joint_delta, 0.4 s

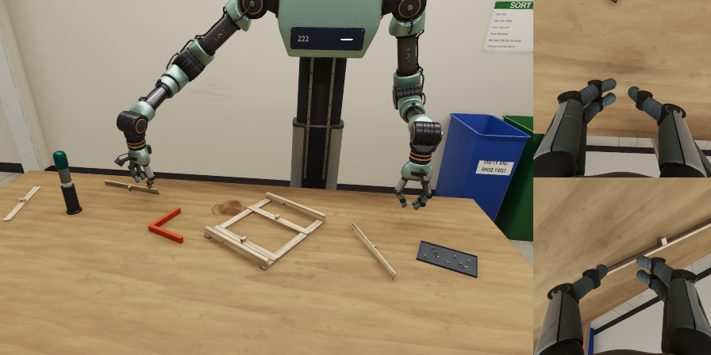R joints -12 50 67 48 -74 106, 262 -616 63, -21 -7 -98, -52 -84 17, 40, tips 0 -29 145, 12 28 147, -12 28 147. L joints -20 13 107 12 -88 94, 304 298 69, -1 1 -100, 0 -100 -1, 16, tips 0 17 146, 12 -16 146, -12 -16 146. Torso joints 864. Base. Camera 1302 -45 605, -90 -11 -43, -13 99 1

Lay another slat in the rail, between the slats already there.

R534518355522541718501t500499500i500500500m500500500 L500500500500500500501t500501500i500500500m500500500 B500500500
